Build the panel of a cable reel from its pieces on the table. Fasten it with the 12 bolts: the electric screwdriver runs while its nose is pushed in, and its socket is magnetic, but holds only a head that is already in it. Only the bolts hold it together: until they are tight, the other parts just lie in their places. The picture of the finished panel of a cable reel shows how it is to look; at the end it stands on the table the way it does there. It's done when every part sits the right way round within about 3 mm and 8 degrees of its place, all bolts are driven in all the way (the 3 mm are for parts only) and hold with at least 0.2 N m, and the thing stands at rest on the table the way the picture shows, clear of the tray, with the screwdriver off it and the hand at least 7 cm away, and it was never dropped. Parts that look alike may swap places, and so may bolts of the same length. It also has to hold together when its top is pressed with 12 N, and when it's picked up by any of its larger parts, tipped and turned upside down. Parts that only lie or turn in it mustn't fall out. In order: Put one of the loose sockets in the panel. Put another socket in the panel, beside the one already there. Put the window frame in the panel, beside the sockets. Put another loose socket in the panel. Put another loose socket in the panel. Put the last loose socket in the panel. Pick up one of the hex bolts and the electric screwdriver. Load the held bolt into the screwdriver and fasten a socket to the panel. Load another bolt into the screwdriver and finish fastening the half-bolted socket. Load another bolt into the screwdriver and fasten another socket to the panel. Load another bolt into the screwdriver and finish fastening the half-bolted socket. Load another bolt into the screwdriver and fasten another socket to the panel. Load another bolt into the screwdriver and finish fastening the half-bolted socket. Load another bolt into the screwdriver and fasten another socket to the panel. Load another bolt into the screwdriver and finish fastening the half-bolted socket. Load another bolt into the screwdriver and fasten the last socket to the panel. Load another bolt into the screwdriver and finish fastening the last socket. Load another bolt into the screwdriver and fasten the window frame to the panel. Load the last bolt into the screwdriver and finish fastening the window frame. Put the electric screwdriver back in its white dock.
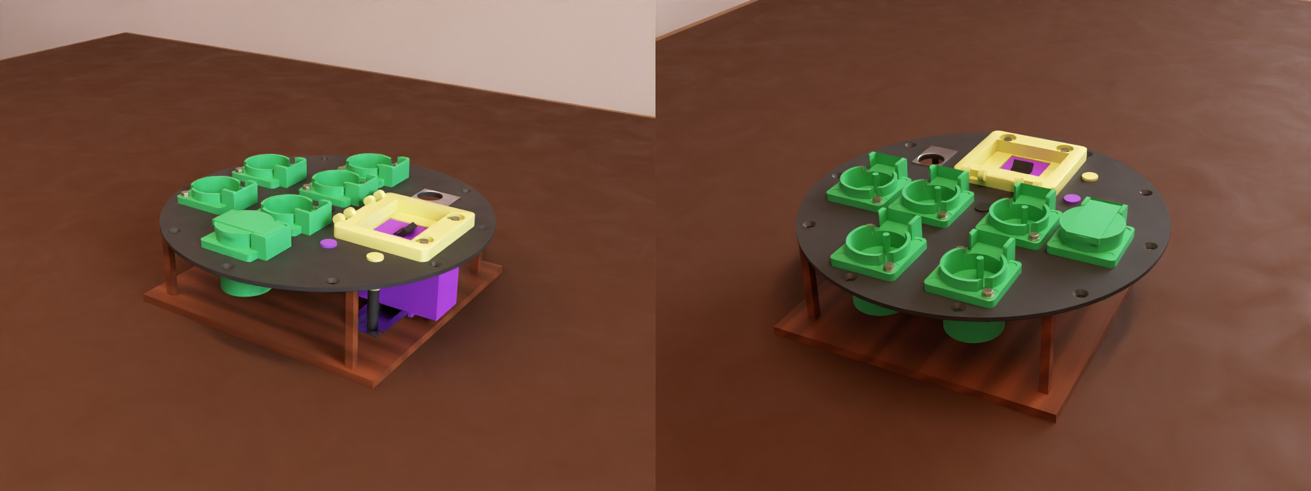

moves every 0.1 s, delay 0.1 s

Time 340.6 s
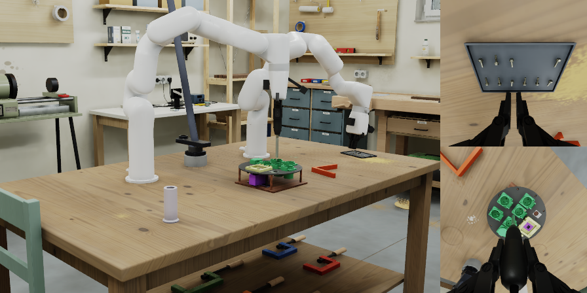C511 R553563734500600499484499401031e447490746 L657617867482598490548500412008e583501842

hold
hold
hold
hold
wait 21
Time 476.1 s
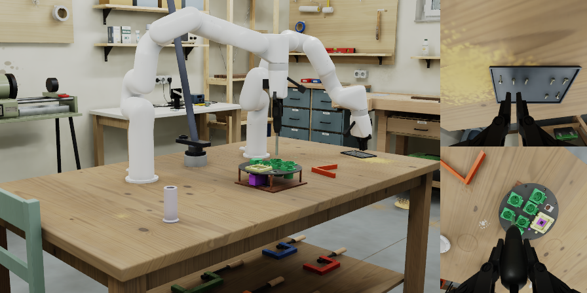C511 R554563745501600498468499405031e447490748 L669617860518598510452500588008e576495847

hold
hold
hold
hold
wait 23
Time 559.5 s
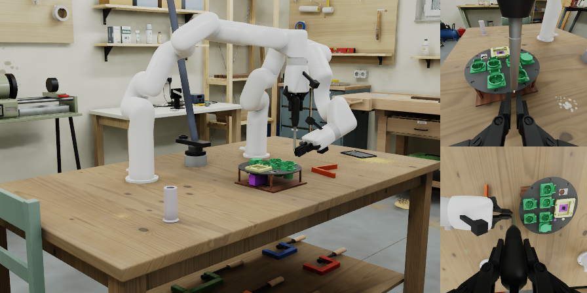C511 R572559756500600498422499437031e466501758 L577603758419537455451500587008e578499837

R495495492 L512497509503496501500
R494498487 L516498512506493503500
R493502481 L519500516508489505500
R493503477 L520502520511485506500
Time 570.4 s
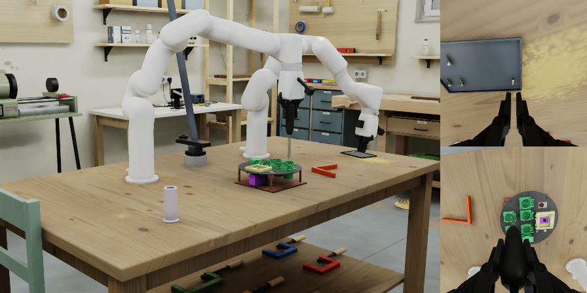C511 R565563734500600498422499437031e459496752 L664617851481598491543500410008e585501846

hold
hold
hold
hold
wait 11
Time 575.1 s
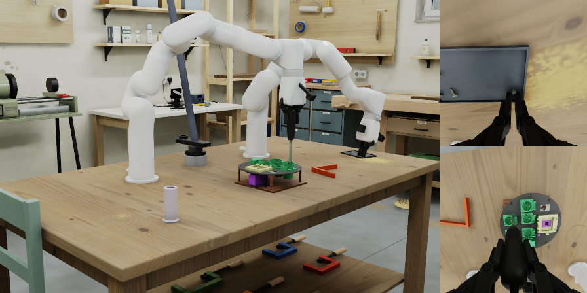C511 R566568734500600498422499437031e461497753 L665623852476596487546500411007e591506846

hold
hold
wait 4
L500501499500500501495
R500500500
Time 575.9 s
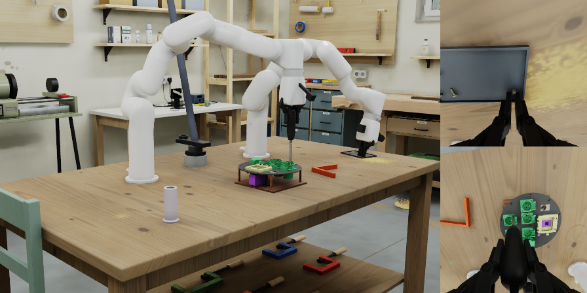C511 R566568734500600498422499437031e461497753 L665623852476596487546500411007e591506846

R500501500
R500502500 L500501500500500500494
R500502500
R500502500
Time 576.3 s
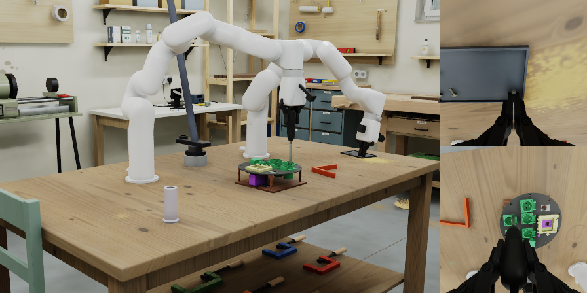C511 R566569734500600498422499437031e461497753 L665623852475596487546500411002e591506846

R500502500
R500502501 L499501500
R500503501
R500504500 L499498499
R500505500 L498494499499500500500
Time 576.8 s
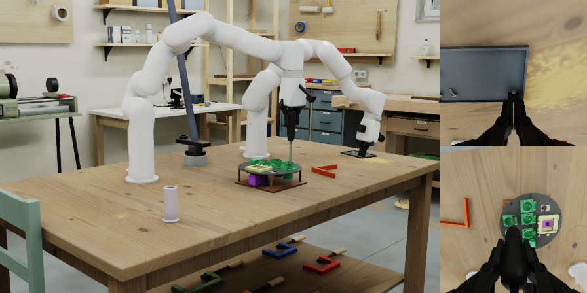C511 R566570734500600498422499437031e461497753 L665623852475596487546500411002e591506846

R500505500 L496490496498503498500
L493488492496506497500
R500505500 L487490485494509496500
L484490481491512494500
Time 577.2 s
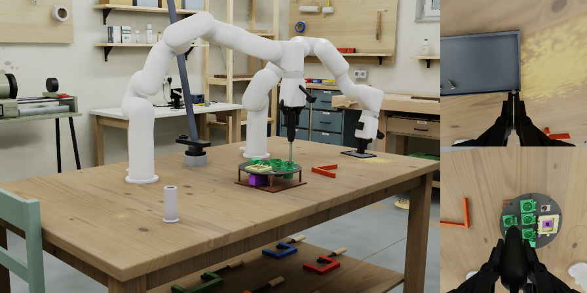C511 R566570733500600498422499437031e461497753 L662619849477596484541495409002e588503847

R499505500 L479492477489516491500
R499505500 L475494473487518490500
L473495470487519490500
R500505500 L473494470486520490500
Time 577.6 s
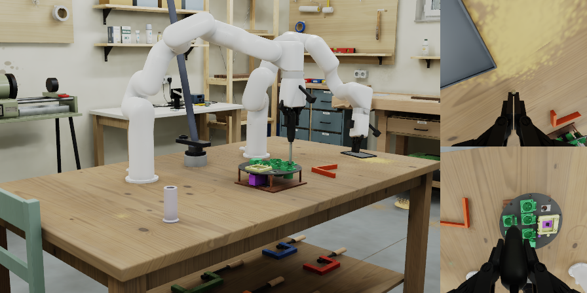C511 R566570733500600498422499437031e461497753 L653616839484595473516475404002e578496850

R500506500 L473495470486520491500
L474496472487519491500
L473496470486520490500
L473496470486520490500
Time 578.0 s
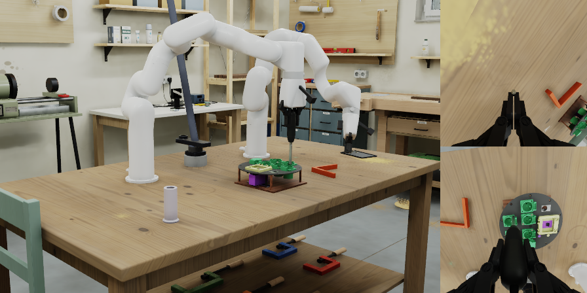C511 R566570733500600498422499437031e462497753 L641614826488590458483457412002e568491853

R499505501 L472496471486519490500
L472496471486519491500
R499506501 L472496471486520491500
R500506500 L472495471486520490500
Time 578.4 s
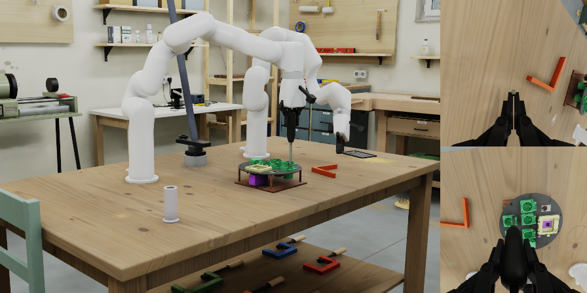C511 R566571734500600498422499437031e461497753 L629612813486582444452445431002e562489854

L472495471486520490500
L472495471487520491500
L472495470487520490500
L472495471486520490500
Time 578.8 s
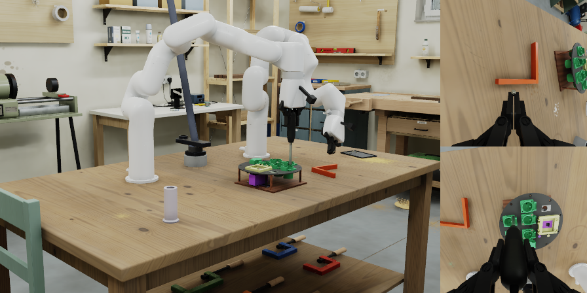C511 R566571733500600498422499437031e462497753 L617610800479572434427443461002e559489854

R500506500 L473495472486519491500
L473495472486519491500
R499506500 L472496471486520490500
R499506500 L472495471486520490500
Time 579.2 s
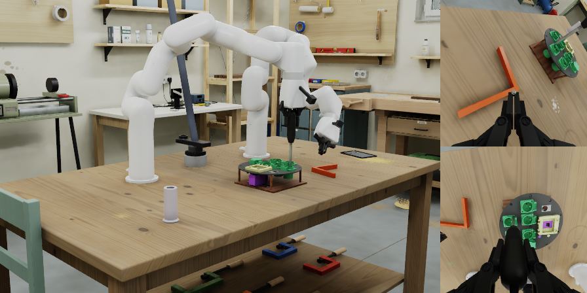C511 R566571733500600498422499437031e462497753 L605608788469562428413451496002e559489852

L471495471486520490500
R500506500 L472494471486520490500
L473496472487519491500
L473496472487520491500
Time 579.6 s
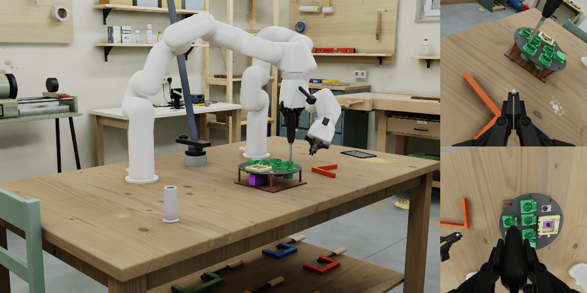C511 R566571733500600498422499437031e462497753 L593606776455552427411467531002e560489849

R500506501 L473496472487520490500
L474495472487519490500
L475496474488517492500
L480498480490514494500
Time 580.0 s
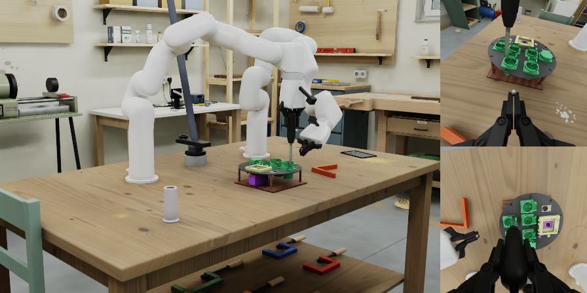C511 R566571733500600498422498437031e462497753 L581604763442546433421488561002e564491844

R499506500 L486499487493510495500
L490499491495506497500
L496499496497503498500
L499500499
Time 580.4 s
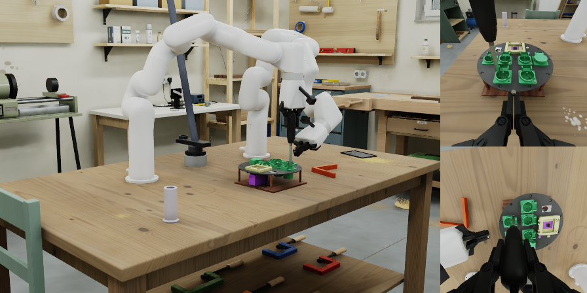C511 R566572733500600498423499437031e462497753 L575603758436543437430500571002e566492841

hold
L500500500
hold
hold
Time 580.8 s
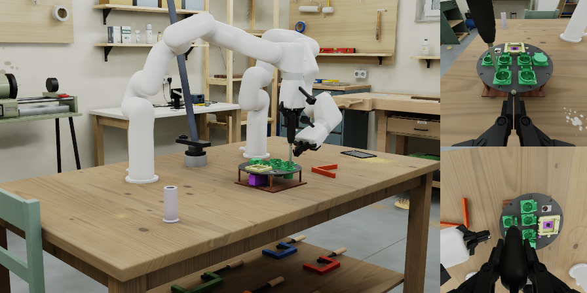C511 R566572733500600498422499437031e461497753 L575603758436543437430500571002e566493841

hold
hold
hold
hold
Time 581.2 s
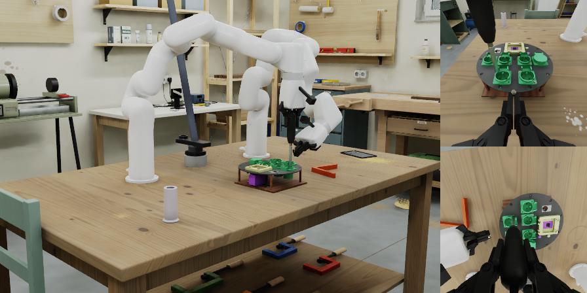C511 R566572733500600498422499437031e461497753 L575603758436543437430500571002e566492841

hold
hold
hold
hold
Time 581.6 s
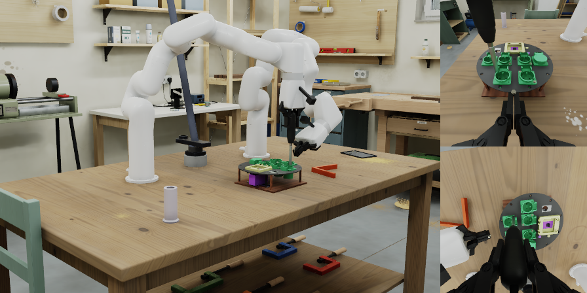C511 R566572733500600498422499437031e462497753 L575603758436543437430500571002e566492841

hold
hold
R499503500
R499501500
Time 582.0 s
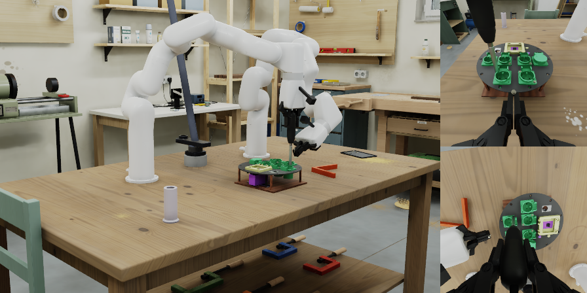C511 R566572733500600498422499437031e462497753 L575603758436543437430500571002e566492841

R500499500500499500500
R500499500500498500500
R500499500500497500500
R500498500500497500500
